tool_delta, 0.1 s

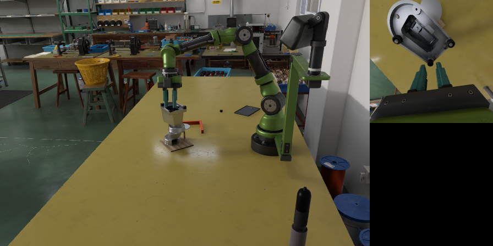R -78 420 1193, -2 98 -18, 99 -1 -17, 26. Camera 648, -1 39 92, 100 4 0

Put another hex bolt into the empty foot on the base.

R510508487499499510510
